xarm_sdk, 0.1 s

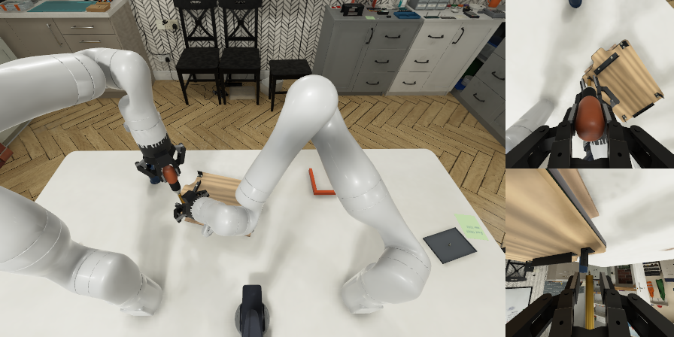R 326 232 897, 52 62 -59, -77 64 0, 30. L 332 239 1057, 0 -2 -100, 55 -83 1, 34. Camera -84 -1 1581, 63 -1 -77, -1 -100 0
right.set_servo_cartesian([326.5, 231.8, 897.3, 179.5, 53.9, -130.3])
right.set_gripper_position(297)
left.set_servo_cartesian([331.9, 239.1, 1057.3, 179.1, 0.8, 33.6])
left.set_gripper_position(336)

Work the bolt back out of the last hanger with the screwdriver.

right.set_servo_cartesian([326.5, 231.8, 897.4, 179.5, 53.9, -130.4])
left.set_servo_cartesian([331.9, 239.1, 1058.1, 179.1, 0.8, 22.1])
left.set_gripper_position(0)
